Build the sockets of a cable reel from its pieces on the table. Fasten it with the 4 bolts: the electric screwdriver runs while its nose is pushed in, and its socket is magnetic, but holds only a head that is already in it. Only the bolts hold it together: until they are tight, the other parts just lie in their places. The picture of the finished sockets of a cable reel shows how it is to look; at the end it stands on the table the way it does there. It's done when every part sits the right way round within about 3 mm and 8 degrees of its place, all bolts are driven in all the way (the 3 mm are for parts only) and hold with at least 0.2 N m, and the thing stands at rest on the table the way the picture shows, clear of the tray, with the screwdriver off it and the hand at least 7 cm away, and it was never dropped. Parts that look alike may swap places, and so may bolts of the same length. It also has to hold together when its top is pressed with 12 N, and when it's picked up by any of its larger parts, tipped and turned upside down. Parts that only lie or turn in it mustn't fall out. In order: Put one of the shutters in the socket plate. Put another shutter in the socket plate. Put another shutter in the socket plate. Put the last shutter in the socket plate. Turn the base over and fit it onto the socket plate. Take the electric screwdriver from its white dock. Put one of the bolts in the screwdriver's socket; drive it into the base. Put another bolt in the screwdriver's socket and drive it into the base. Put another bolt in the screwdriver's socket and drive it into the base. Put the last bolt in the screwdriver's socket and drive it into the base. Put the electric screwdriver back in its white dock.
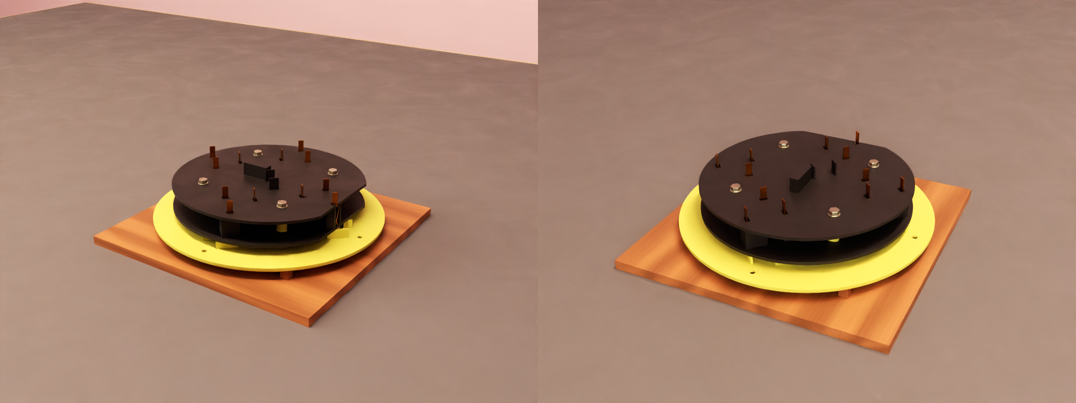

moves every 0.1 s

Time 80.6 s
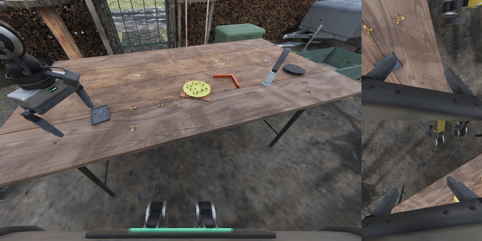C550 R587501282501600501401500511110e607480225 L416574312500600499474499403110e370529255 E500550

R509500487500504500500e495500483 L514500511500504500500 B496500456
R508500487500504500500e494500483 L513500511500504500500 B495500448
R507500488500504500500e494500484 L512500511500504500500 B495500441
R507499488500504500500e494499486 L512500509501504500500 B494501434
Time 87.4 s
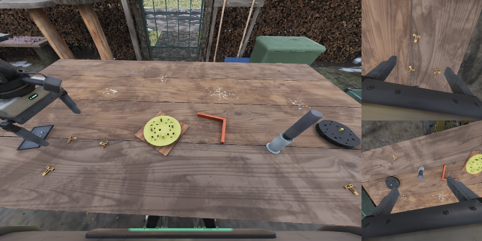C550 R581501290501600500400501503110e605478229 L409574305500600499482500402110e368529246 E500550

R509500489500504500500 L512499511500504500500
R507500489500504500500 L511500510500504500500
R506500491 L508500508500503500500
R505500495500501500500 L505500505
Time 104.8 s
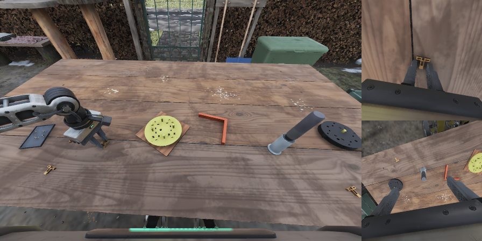C550 R585501285500600501400500508110e608481226 L417611312500600499474499403022e372538259 E500550

L499505500
L499502500501500500494
hold
L500500500500500500494
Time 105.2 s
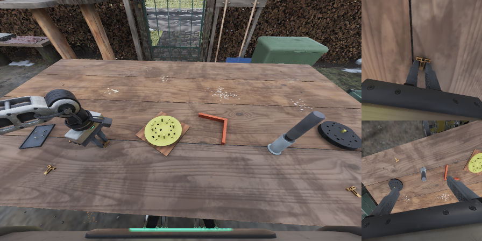C550 R585501285500600501400500508110e608481226 L417611312500600500474500403016e372539259 E500550

hold
L500500500500500500497
hold
L500498500
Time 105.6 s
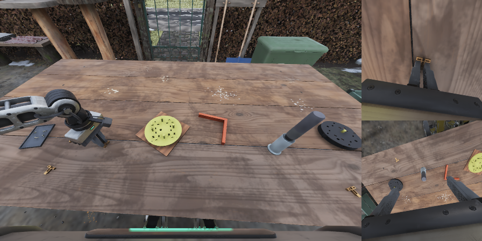C550 R585501285500600501400500508110e608481226 L417611312500600500474500403008e372539259 E500550

L500490500
L502481501500501500497
L512472502500506499504
L524467504500513498500e504491514
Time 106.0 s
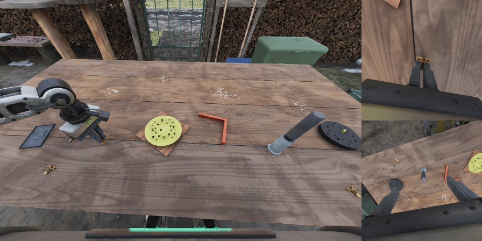C550 R585501285500600501400500508110e608481226 L419604312501600500470500404008e372537259 E500550

L534469507501520498500
L541475508501525497500
L546483507501528496500
L548489507502529496500
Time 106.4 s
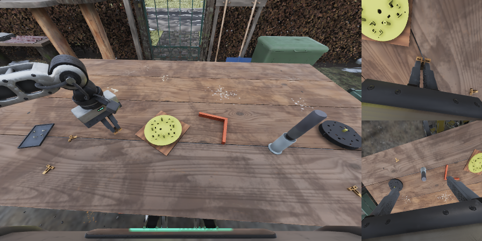C550 R585500285501600501400500508110e607480226 L439591316506600501434504425008e377534271 E500550

L549495507503529496500
L549500507504529496500
L548506508504528496500
L544510509504526497500
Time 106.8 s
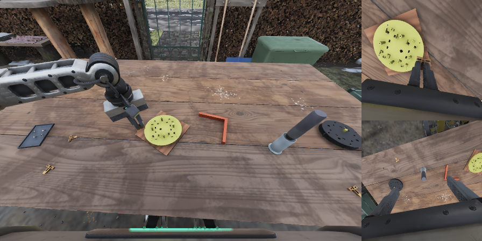C550 R585500285501600501400500508110e607480226 L461592320512599502409512461008e388536285 E500550

L535514507503521497500
L525516505503515498500
L514515503502509498500
L505513501
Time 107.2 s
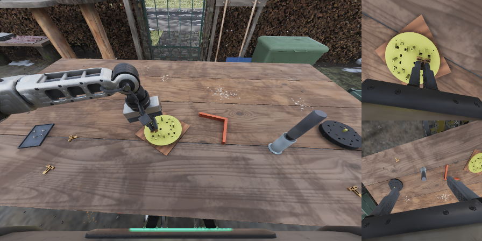C550 R585500285500600501400500508110e607480226 L470598322515599503403515481008e396540292 E500550

L501507500
hold
hold
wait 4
Re497498498
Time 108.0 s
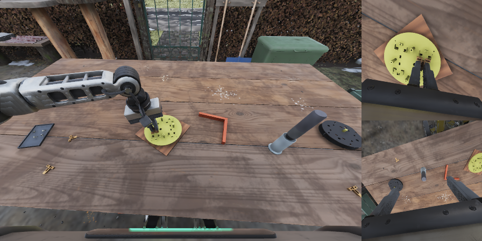C550 R585500285500600501400500508110e607480226 L470599321515599503403516480008e396541292 E500550

hold
hold
hold
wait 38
L500501500
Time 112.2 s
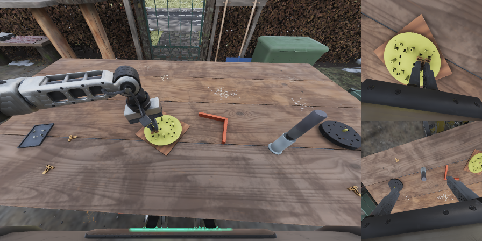C550 R585500285500600501400500508110e606480225 L470599322515599503403516480008e396541292 E500550

L500502500501500501500
L501504500
L501505500501499500500
L500505500501499500500
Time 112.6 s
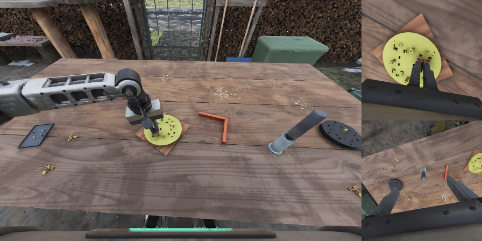C550 R585500285500600501400500508110e606479225 L471601321514599504403515480008e396542292 E500550

L500505500501500500500
L500506500
L500506500
L500505500
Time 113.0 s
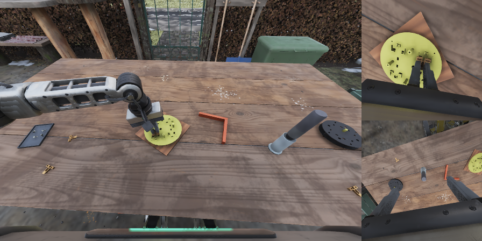C550 R585500285500600501400500508110e606479225 L471603322515599505403515480008e396543292 E500550

L500505500
L499505500
L499504500
L499503500
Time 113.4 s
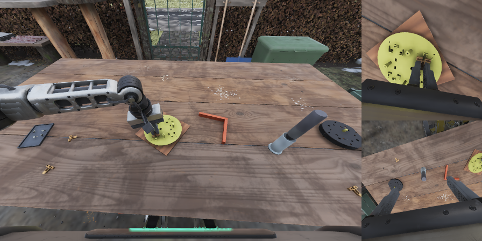C550 R585500285500600501400500508110e606480225 L470605322515599505403515480008e396544292 E500550

L499501500
hold
L498501500500500501500
L498502500499500505500
L499503500498500509500
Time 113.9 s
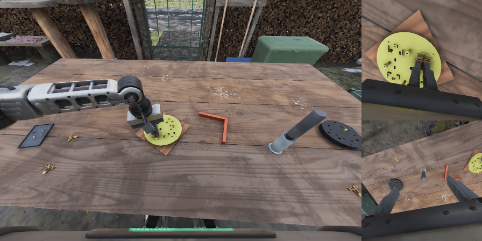C550 R585500285500600501400500508110e606480226 L470605322512599504403513480008e397544292 E500550

L499504501498500510500
L499504502499500508500
L499504502500500505500
L500502501500500503500
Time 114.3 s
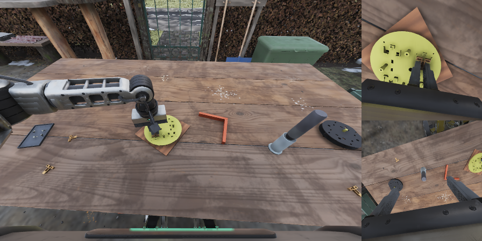C550 R585500285500600501400500508110e606480225 L470606322500600502402501480008e402543296 E500550

L500503501
hold
hold
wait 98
R501501501500501500500
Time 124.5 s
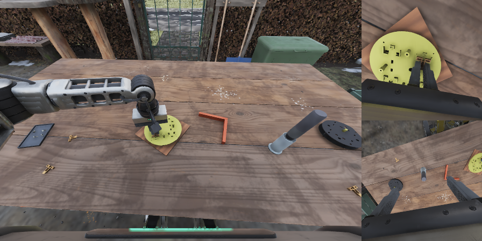C550 R585500285500600501400500508110e606480226 L470606322499600502402500480008e403543297 E500550

R504502501500504500500
R508503500501509500500
R512505500502513499500
R516507500502516499500e501503491
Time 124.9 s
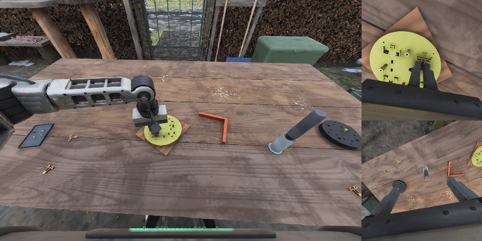C550 R588501285501600502402501520110e607481224 L470606322499600502402500480008e403543297 E500550

R520509500502520500500
R523512499502524499500
R526514497502527499500e502507487
R529516496502529500500
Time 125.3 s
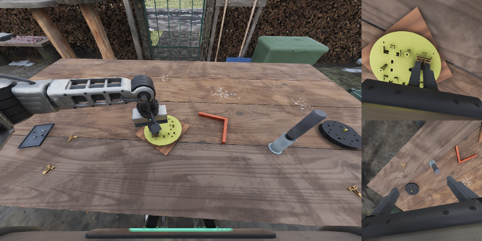C550 R597506285503600504413500549110e609484219 L470606322499600502402500480008e403543297 E500550

R531519495502532500500
R533523493502534500500
R534525491502535500500
R534528490503536501500
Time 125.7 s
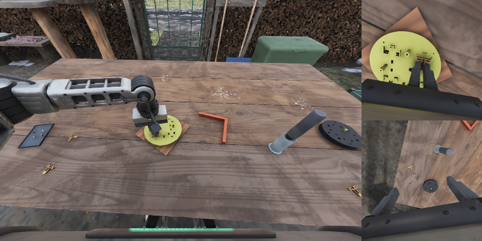C550 R613516281505600506453497588110e611490212 L470606322499600502402500480008e403543297 E500550

R532532489502536501500e505518484
R530535488501536501500e506521486
R528537488501536502500e505521487
R525539488501536502500e505521487
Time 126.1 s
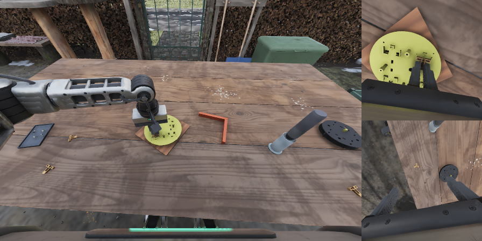C550 R627532276505600506508494599110e613498205 L470606322499600502402500480008e403543297 E500550

R522541488500534502500e505522488
R518543489500532502500e504523490
R514543490500531502500e504523491
R510542492499529502500e504522493
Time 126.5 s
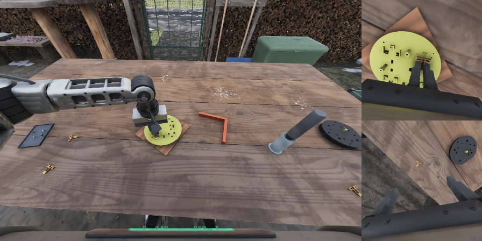C550 R635551271504600504556494583110e615509200 L470607322499600502402500480008e403543297 E500550

R506541493499526502500e503521495
R503539495499524501500e503521496
R501537497499522501500e503520497
R499534498499520501500e502518498
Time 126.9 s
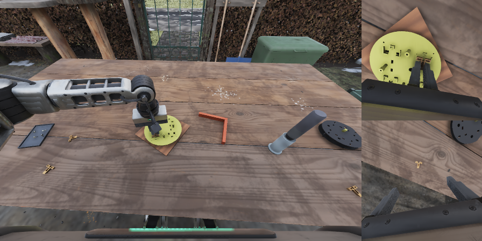C550 R637569269503600501583497556110e616518199 L470607322499600502402500480008e403543297 E500550

R497530498500517501500e502516498
R496526500500515501500e501514499
R496523500500513501500e501511501
R495520500499510501500e501512500
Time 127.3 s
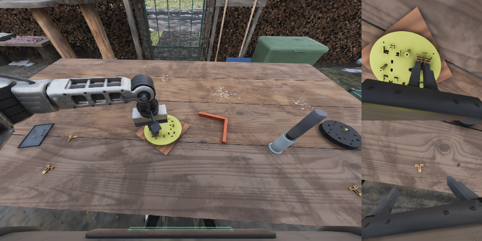C550 R636581268501600500594499535110e617524198 L470606322499600502402500480008e403543297 E500550

R496514501500507501500
R497511501500505501500e501506501
R498506501500504500500
R499503501
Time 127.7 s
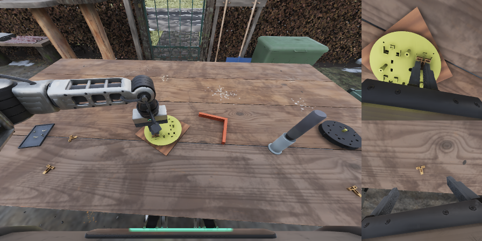C550 R634586269500600500597500526110e617527198 L470607322499600502402499480008e403543297 E500550

L499503500500500500500
R500500500
hold
hold
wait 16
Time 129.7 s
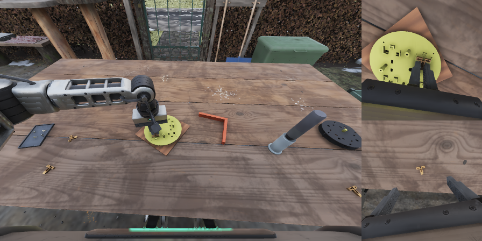C550 R634587268500600500597500526110e617527198 L470607322499600502402500480008e403543297 E500550

L500503500500500500514
L500503500500500500507
L501503500
hold
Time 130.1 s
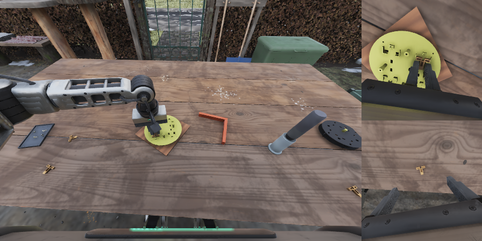C550 R634587268500600500597500526110e617527198 L470607322499600502402500480015e403543297 E500550

R500504500500500500470 L500497500
R500512500 L500487500
R500519500499500500460 L496473500
R500522500499500500460 L488463499
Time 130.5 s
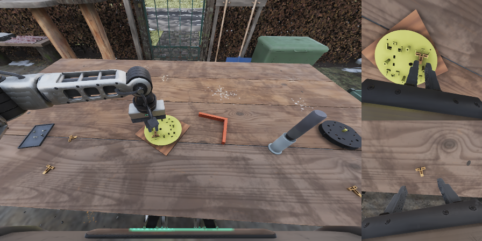C550 R634593268500600499597500526055e618527199 L468599322499600502402500480015e402540296 E500550

R500520499500500500460e501504502 L476464498
R500515499500500500481 L464471497
R500509500 L456480495
R500504500 L453489494e467490469
